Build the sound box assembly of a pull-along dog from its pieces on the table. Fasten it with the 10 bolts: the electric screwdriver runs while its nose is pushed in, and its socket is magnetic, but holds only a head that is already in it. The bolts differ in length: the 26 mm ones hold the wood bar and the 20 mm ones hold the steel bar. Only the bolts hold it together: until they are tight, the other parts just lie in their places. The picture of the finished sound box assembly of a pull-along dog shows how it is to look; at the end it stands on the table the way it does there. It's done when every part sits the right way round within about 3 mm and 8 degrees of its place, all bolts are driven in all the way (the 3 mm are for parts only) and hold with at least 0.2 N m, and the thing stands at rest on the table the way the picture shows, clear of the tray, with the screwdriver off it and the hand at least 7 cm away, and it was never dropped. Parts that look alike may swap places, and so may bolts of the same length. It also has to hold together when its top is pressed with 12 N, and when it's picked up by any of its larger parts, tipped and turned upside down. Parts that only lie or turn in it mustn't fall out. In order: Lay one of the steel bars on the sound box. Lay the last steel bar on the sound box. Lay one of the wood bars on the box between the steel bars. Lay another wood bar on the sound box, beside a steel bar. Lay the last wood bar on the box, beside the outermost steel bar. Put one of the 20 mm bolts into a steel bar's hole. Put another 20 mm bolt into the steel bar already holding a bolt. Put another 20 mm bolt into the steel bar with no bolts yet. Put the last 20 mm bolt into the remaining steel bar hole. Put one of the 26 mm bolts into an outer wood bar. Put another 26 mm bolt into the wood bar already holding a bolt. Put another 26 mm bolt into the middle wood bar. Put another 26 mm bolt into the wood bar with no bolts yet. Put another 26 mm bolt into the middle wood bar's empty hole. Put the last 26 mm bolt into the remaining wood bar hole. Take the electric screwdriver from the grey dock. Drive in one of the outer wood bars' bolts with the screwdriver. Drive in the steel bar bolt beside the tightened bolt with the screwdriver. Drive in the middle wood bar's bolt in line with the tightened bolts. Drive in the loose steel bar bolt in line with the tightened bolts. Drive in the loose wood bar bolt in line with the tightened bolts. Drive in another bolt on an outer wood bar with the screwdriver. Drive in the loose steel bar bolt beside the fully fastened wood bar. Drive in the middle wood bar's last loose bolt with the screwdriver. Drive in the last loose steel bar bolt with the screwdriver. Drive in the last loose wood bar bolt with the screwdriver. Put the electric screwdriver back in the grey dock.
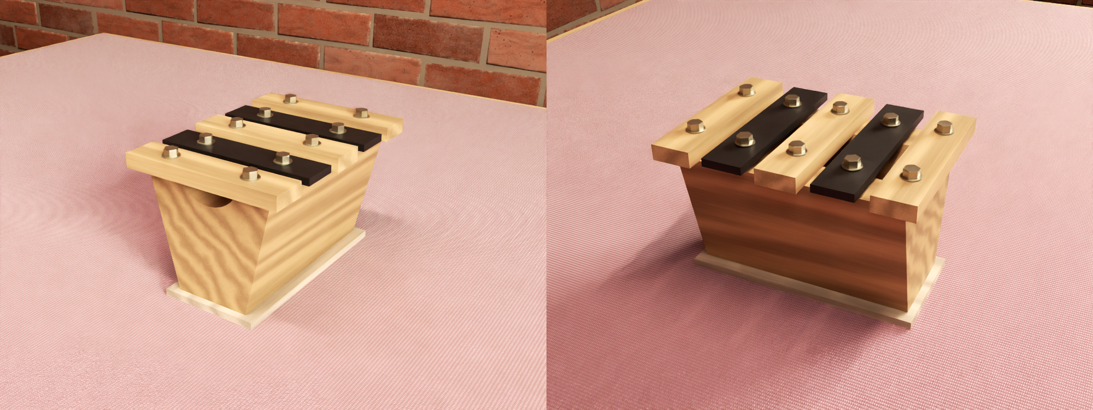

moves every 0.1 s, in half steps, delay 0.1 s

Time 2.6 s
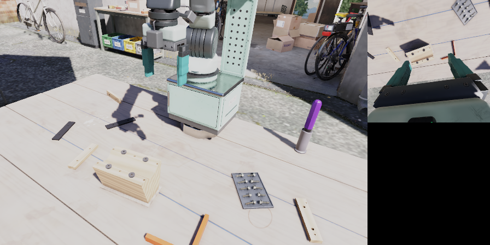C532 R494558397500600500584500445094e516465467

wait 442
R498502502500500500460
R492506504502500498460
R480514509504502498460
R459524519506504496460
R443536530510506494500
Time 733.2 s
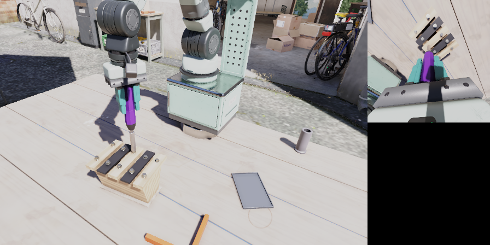C532 R469581395500600500417500445028e499472453

hold
R500502500
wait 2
R500504500
hold
R500504500
R500504500
R500506500
hold
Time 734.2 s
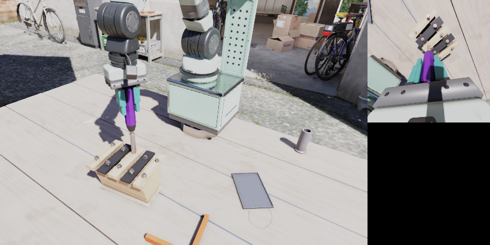C532 R469582395500600500417500445028e498473452

hold
hold
R500506500
hold
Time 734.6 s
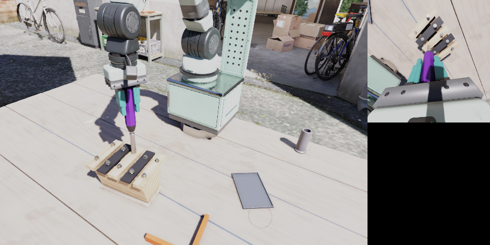C532 R469582395500600500417500445028e498473452

hold
hold
hold
R502506500
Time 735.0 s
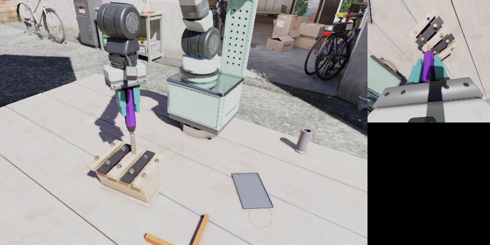C532 R469582395500600500417500445028e498473452

hold
R502506500
R500506500
hold
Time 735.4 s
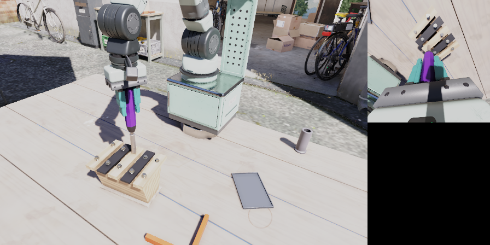C532 R469583395500600500417500445028e498473452

R502506500
R502508500
hold
hold
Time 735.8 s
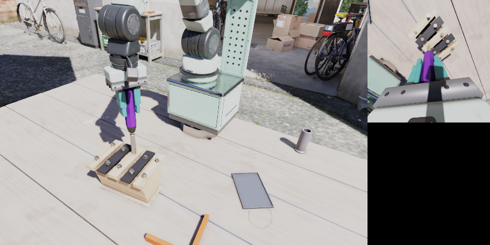C532 R469583395500600500417500445028e498473452

R500506500
hold
R500508500
hold
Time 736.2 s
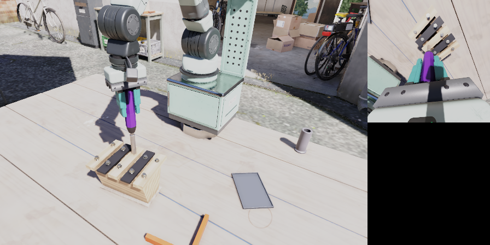C532 R469583395500600500417500445028e498473451

hold
hold
R502506500
R502508500
